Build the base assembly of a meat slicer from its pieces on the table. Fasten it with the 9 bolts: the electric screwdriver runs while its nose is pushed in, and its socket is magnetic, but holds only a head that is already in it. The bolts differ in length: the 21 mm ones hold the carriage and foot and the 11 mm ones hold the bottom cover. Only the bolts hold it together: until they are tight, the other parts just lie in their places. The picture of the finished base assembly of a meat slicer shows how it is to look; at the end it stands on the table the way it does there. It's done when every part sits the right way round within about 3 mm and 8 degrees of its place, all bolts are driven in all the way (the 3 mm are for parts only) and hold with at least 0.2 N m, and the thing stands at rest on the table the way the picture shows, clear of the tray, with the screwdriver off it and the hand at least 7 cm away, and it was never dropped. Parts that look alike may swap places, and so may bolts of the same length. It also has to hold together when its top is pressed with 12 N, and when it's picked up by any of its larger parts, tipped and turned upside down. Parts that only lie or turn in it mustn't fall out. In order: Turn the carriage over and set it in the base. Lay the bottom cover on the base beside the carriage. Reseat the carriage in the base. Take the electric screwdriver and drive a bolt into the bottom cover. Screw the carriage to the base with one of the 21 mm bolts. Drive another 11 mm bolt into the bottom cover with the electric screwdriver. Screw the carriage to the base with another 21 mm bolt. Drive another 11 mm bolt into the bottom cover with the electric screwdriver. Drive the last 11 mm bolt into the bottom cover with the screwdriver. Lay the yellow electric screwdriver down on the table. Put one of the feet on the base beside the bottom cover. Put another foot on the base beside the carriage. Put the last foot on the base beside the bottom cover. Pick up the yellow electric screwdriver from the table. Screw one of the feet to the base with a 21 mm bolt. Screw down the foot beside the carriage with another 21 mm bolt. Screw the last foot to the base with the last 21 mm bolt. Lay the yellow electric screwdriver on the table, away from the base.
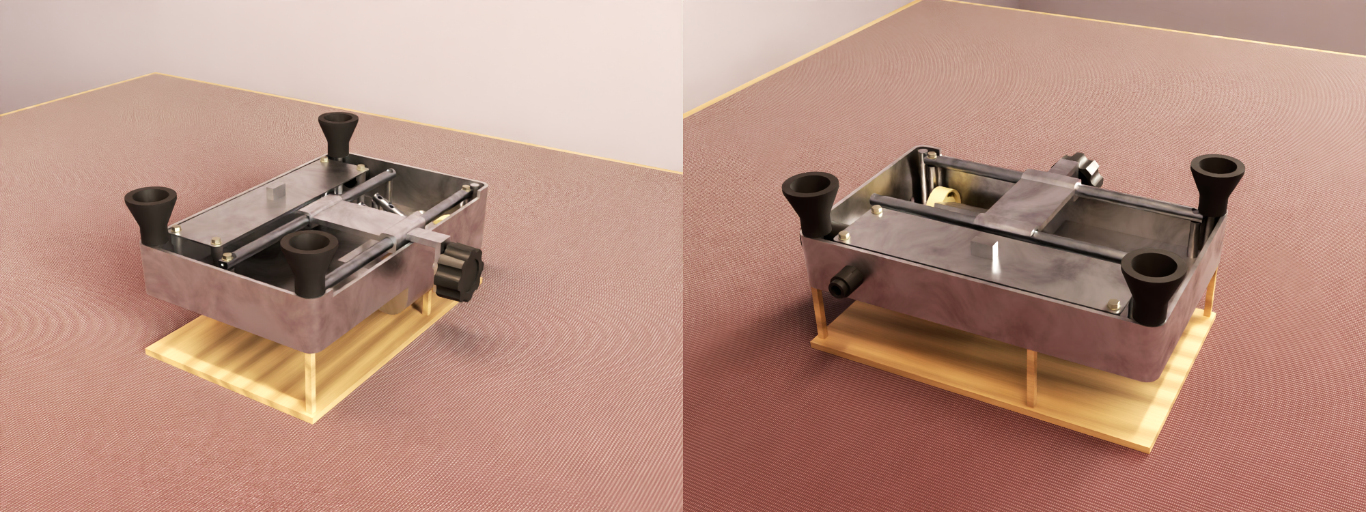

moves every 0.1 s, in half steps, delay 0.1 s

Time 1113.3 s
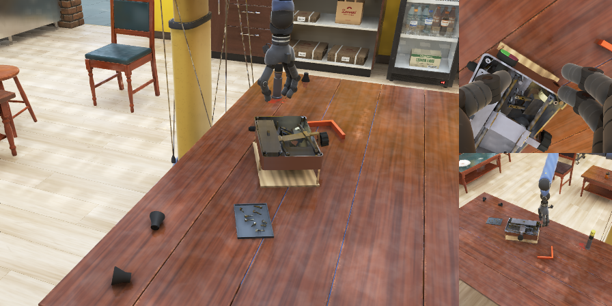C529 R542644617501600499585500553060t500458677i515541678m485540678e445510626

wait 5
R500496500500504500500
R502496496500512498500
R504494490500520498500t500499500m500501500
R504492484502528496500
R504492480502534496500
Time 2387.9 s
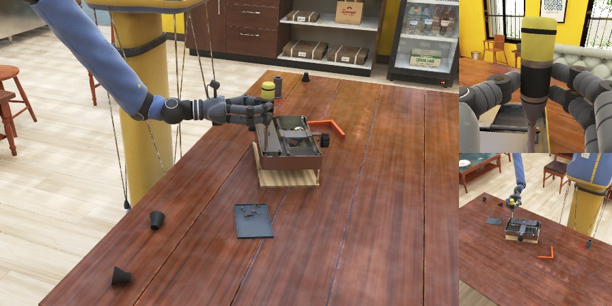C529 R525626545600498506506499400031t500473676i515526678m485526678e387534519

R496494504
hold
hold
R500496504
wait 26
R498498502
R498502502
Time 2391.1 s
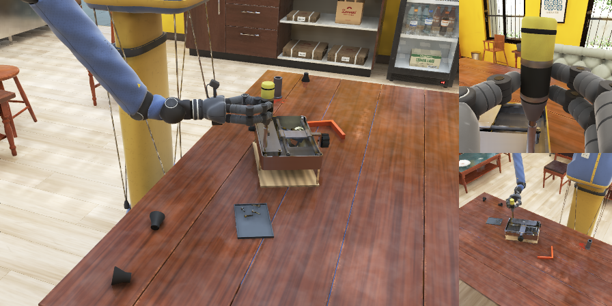C529 R525626545600498506506499400031t500473676i515526678m485526678e387534519

R500506504
R500508504
R498506502
hold
R498496504
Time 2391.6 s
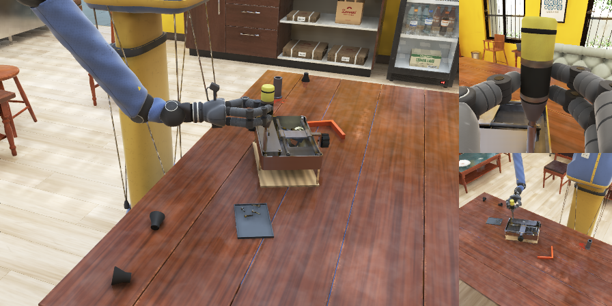C529 R525628545600498506506499400031t500473676i515526678m485526678e387536520

R500496504
hold
hold
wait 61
R498502502
R498506504
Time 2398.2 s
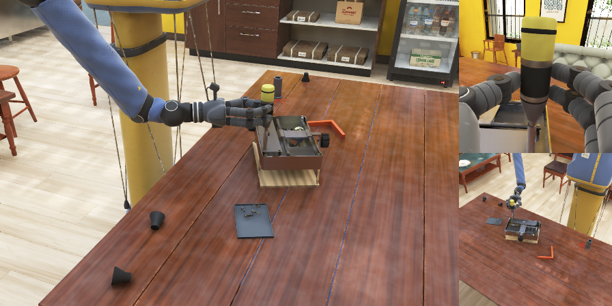C529 R525628545600498506506499400031t500473676i515526678m485526678e387536520

R498506504
hold
hold
hold
hold
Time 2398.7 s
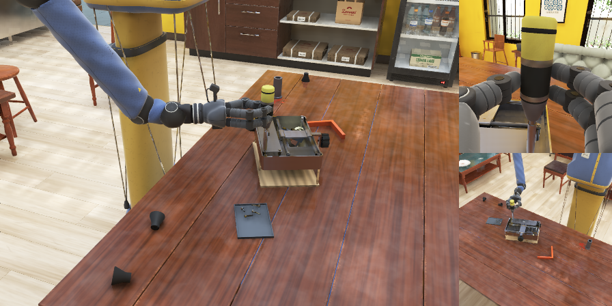C529 R525629545600497506506499400031t500473676i515526678m485526678e387537520

hold
hold
hold
hold
hold
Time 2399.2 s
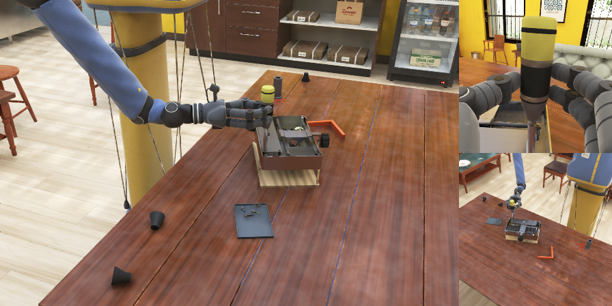C529 R525629545600498506506499400031t500473676i515526678m485526678e387537520

R498498502
R498494502
hold
hold
hold
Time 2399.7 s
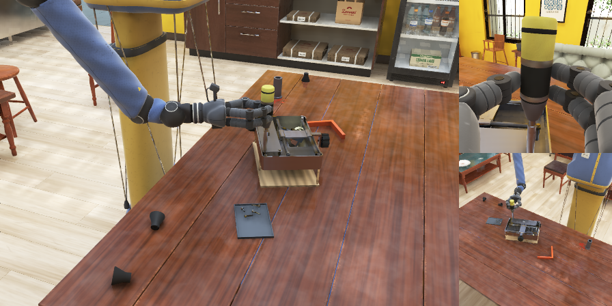C529 R525629545600498506506500400031t500473676i515526678m485526678e387536520

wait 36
R500500504
hold
R498500502
R498500502
hold
R498502504
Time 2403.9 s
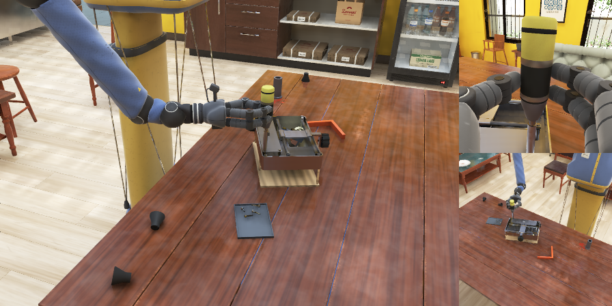C529 R525629545600498506506499400031t500473676i515526678m485526678e387537520

hold
R498500502
hold
R500500502
R500502502
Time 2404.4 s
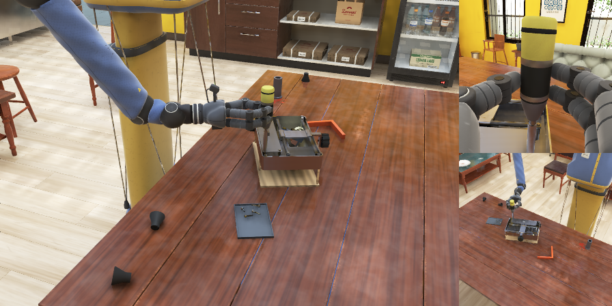C529 R525629545600498506506499400031t500473676i515526678m485526678e387537520

hold
hold
hold
hold
hold
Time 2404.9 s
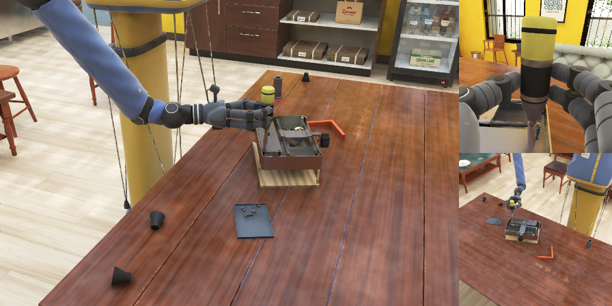C529 R525630545600498506506500400031t500473676i515526678m485526678e387537520

R498502504
hold
R498500502
hold
R498502502
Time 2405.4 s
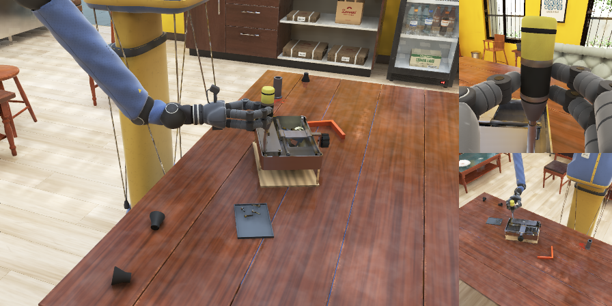C529 R525630546600498506506499400031t500473676i515526678m485526678e387538520

hold
Rt500519493i500482493m500483494
Ri500480493
Ri500482494
Rm500484495
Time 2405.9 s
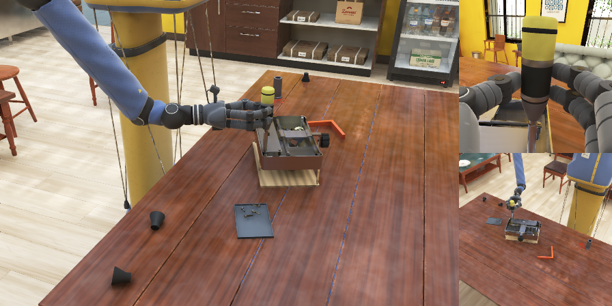C529 R525630546600498507507500400030t500473676i515527678m485527678e387538520

R498502502
hold
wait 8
Re436530535
hold
hold
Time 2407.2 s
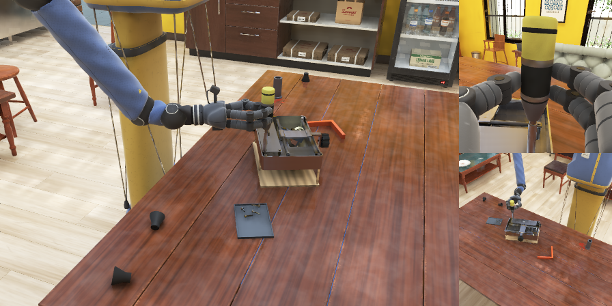C529 R525630546600497507507500400030t500473676i515527678m485527678e386539521

Rm500483495
hold
Ri500482494
hold
R498500502t500519494
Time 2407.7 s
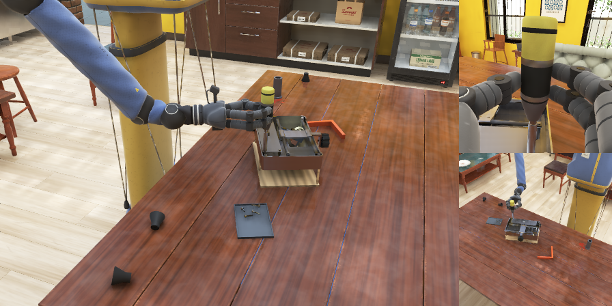C529 R525630546600497507507499400030t500473676i515527678m485526678e379541525

R498494502
R496492502
Rt500520493i500483494m500484495
Rt500512496i500490497m500490497
Rt500502500i500498500m500498500
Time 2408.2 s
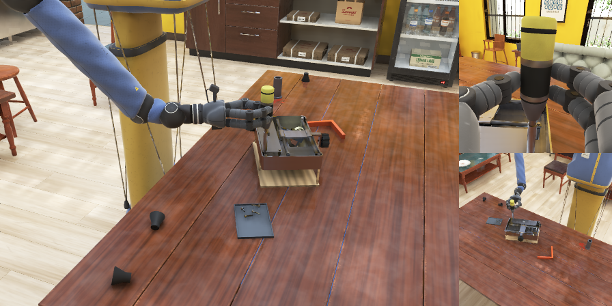C529 R525629546600498506506499400031t500473676i515526678m485526678e379540524

Rt500499500i500501500m500501500
Rt500498500i500503500m500503500
Rt500497500i500504500m500504500
hold
Ri500502500
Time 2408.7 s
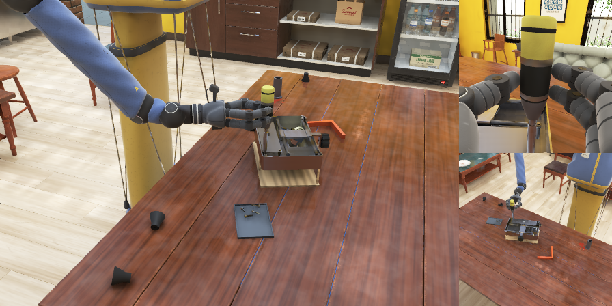C529 R525629546600498506506499400037t500470677i515529678m485529678e379540524

hold
R500496504t500499500i500501500m500501500
hold
Rt500499500
hold
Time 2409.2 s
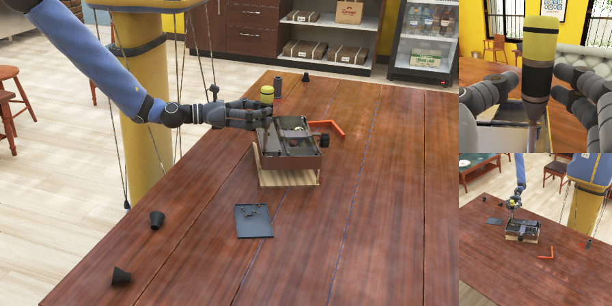C529 R525629546600498506506499400041t500468677i515531678m485531678e379540524

hold
hold
hold
hold
hold
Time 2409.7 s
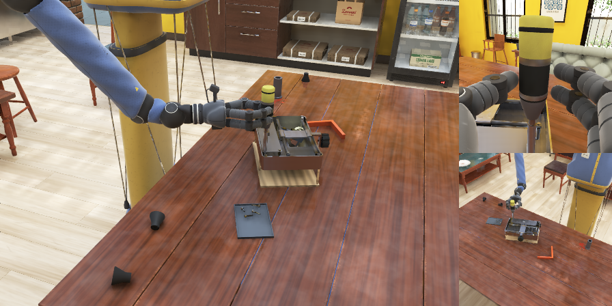C529 R525629546600498506506499400041t500467677i515531678m485531678e379540524

hold
hold
hold
hold
hold
